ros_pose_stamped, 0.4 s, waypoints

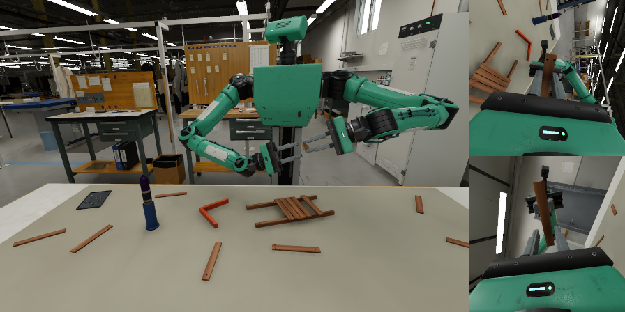R 545 82 261, 5 92 39, 34 35 -87, 32. L 589 118 291, 0 -93 -37, -34 -35 87, 19. Base. Camera 1326 106 515, -90 -29 -33, -30 95 -4
right_pose: {position: {x: 0.5455, y: 0.0821, z: 0.2607}, orientation: {x: -0.548, y: -0.078, z: -0.159, w: 0.818}}
right_gripper: {position: 0.0319}
left_pose: {position: {x: 0.5886, y: 0.1177, z: 0.2912}, orientation: {x: 0.817, y: -0.143, z: 0.099, w: 0.550}}
left_gripper: {position: 0.0195}
base: {forward: 0.0000, left: 0.0000, turn_left: 0.000}

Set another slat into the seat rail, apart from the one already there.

right_pose: {position: {x: 0.5464, y: 0.1043, z: 0.2694}, orientation: {x: -0.548, y: -0.079, z: -0.160, w: 0.817}}
left_pose: {position: {x: 0.5882, y: 0.1187, z: 0.2907}, orientation: {x: 0.817, y: -0.143, z: 0.099, w: 0.550}}
left_gripper: {position: 0.0005}
base: {forward: 0.0000, left: 0.0001, turn_left: 0.000}
